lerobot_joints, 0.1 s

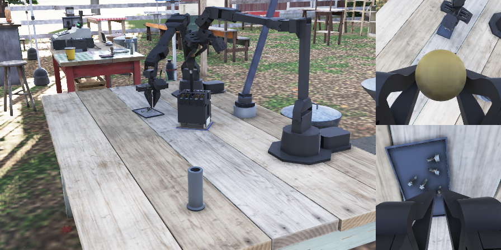R joints 39 15 108 -2 58 125, 361 -230 36, 1 -3 -100, -100 -9 -1, 9. L joints 61 2 80 1 67 1, 289 57 289, 24 -45 -86, -87 -49 2, 35. Camera 897 1484 525, -36 -88 -31, -92 39 -2
{"right_j1.pos": 39.4, "right_j2.pos": 15.1, "right_j3.pos": 107.8, "right_j4.pos": -1.9, "right_j5.pos": 57.8, "right_j6.pos": 125.0, "right_grip.pos": 13, "left_j1.pos": 60.7, "left_j2.pos": 2.2, "left_j3.pos": 80.4, "left_j4.pos": 0.8, "left_j5.pos": 66.9, "left_j6.pos": 0.5, "left_grip.pos": 54}

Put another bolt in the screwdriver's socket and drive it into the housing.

{"right_j1.pos": 39.4, "right_j2.pos": 15.1, "right_j3.pos": 107.8, "right_j4.pos": -1.9, "right_j5.pos": 57.8, "right_j6.pos": 125.0, "right_grip.pos": 13, "left_j1.pos": 60.7, "left_j2.pos": 2.2, "left_j3.pos": 78.9, "left_j4.pos": 0.7, "left_j5.pos": 68.3, "left_j6.pos": 0.6, "left_grip.pos": 38}
